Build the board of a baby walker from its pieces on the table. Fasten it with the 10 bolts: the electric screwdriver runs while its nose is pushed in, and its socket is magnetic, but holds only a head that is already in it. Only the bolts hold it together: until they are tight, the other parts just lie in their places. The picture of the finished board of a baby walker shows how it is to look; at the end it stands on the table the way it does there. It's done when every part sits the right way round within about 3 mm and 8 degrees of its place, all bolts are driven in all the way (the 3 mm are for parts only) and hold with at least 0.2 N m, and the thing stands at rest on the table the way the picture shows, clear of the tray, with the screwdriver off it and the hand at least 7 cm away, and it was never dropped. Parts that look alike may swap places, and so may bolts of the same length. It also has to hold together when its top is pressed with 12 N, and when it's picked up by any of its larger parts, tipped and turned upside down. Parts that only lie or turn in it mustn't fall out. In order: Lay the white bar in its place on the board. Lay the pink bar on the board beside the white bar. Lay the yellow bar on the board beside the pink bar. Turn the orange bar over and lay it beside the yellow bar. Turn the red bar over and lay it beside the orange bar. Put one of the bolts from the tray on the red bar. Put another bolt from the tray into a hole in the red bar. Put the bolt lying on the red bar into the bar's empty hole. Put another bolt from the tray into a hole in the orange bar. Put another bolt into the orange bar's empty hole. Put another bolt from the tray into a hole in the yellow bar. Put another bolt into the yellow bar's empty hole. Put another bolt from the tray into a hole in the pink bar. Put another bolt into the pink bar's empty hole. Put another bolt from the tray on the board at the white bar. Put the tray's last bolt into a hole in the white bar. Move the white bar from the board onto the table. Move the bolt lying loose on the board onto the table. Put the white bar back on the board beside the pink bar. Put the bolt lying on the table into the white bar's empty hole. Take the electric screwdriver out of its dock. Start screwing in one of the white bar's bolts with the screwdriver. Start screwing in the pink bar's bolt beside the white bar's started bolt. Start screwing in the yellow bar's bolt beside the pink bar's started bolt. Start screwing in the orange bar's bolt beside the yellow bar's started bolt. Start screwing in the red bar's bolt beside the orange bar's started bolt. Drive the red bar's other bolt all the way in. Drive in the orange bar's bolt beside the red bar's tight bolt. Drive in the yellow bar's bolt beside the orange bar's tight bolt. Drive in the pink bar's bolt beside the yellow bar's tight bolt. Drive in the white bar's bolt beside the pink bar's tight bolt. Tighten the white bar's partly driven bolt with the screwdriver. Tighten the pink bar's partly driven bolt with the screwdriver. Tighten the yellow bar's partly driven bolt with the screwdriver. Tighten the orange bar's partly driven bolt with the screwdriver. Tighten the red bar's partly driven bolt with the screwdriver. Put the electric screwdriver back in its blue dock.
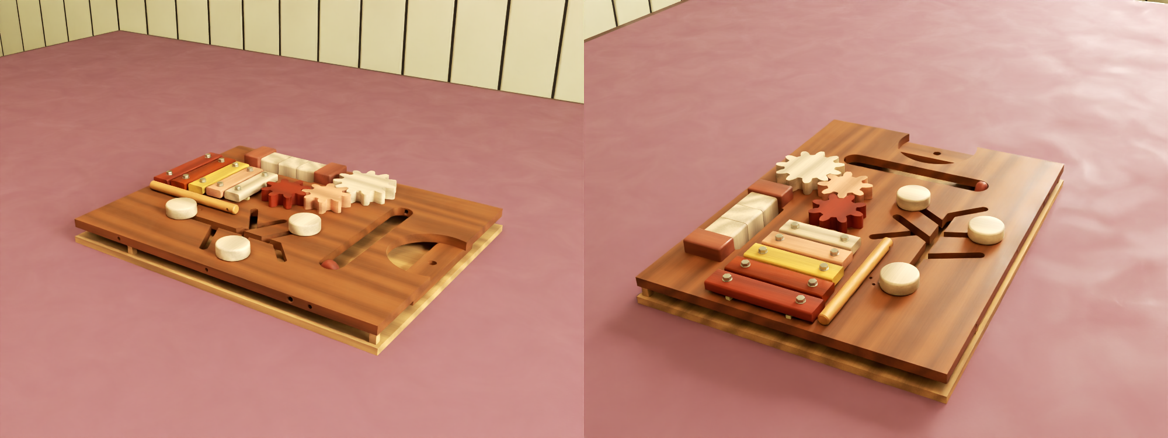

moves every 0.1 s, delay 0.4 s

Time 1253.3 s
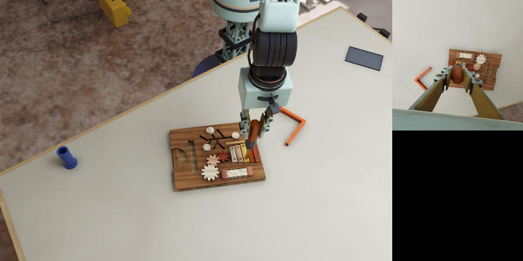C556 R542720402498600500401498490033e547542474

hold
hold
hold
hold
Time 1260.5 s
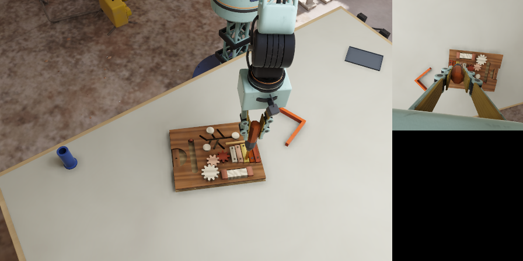C556 R542722402499600500400499490033e546543473

hold
hold
hold
R499500500
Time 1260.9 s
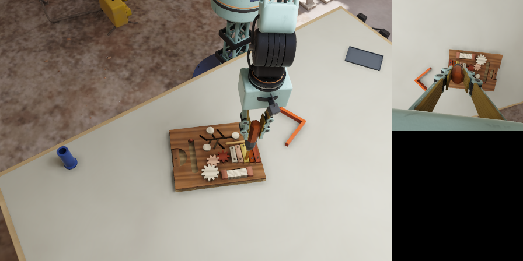C556 R542721402499600500401499490033e547543473

R499499500
hold
hold
hold
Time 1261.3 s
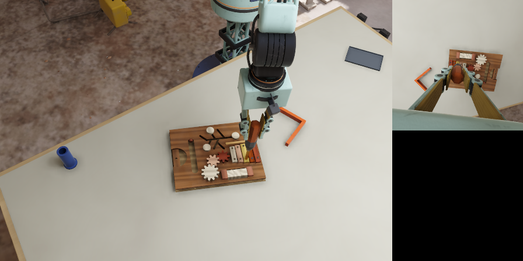C556 R542721402499600500401499490033e546543473

hold
hold
hold
hold
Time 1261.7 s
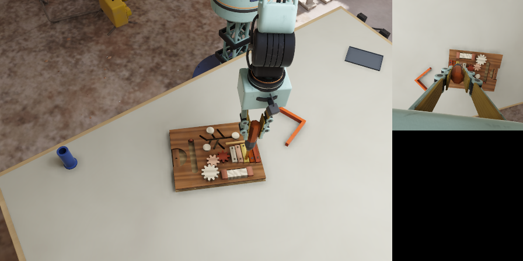C556 R542721402499600500400499490033e546543473

hold
hold
hold
hold
hold
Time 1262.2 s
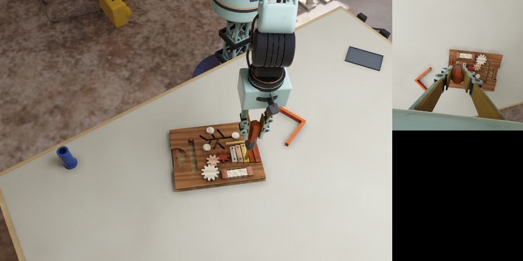C556 R542721402499600500401499490033e546543473

hold
hold
hold
hold
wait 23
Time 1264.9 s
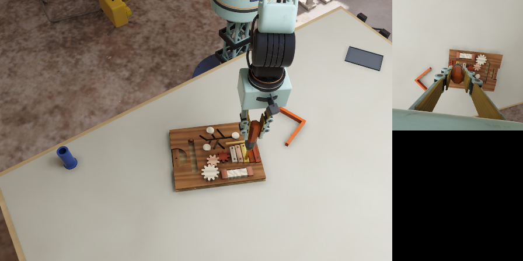C556 R542721402499600500401499490033e546543473

hold
hold
hold
hold
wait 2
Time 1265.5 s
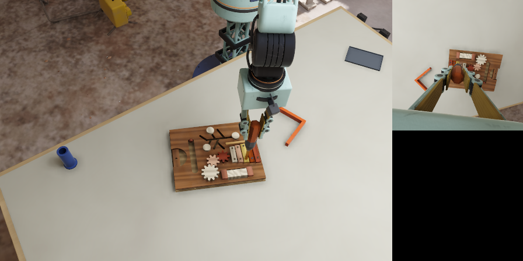C556 R542721402499600500401499490033e546543473

hold
hold
hold
hold
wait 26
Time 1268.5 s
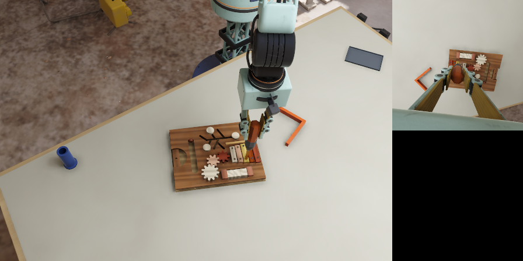C556 R542721402499600500401499490033e546543473

hold
hold
hold
hold
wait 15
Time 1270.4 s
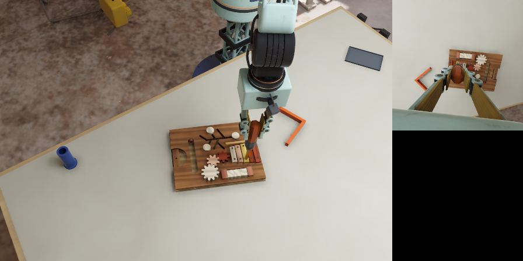C556 R542721402499600500401499490033e546543473

hold
hold
hold
hold
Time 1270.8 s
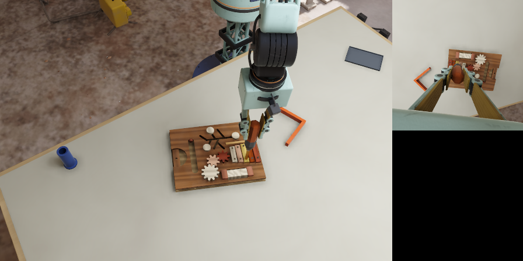C556 R542721402498600500401498490033e547543473

hold
hold
hold
hold
